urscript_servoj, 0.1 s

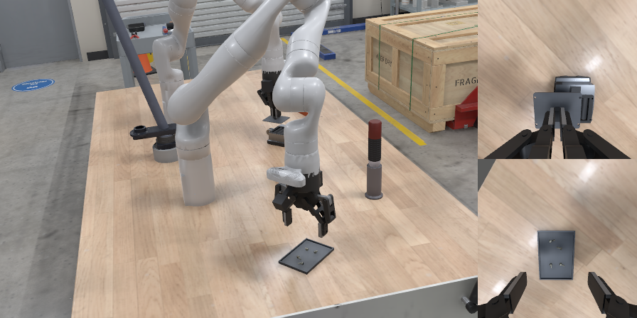R joints -20 49 68 112 -55 59 -28, 259 -694 82, 0 0 -100, -62 78 0, 85. L joints 61 35 24 104 -19 46 -71, 379 14 102, 0 -1 -100, 70 -72 0, 7. Camera -45 -1741 753, 14 90 -41, 98 -20 -9
servoj([-0.3426, 0.8567, 1.1798, 1.9590, -0.9546, 1.0279, -0.4894]) # right
rq_move(0) # right
servoj([1.0608, 0.6034, 0.4245, 1.8102, -0.3388, 0.7968, -1.2329]) # left
rq_move(234) # left

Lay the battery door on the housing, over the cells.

servoj([-0.3440, 0.8568, 1.1791, 1.9585, -0.9549, 1.0287, -0.4888]) # right
servoj([1.0948, 0.6605, 0.4155, 1.7275, -0.3506, 0.8229, -1.2859]) # left
rq_move(242) # left
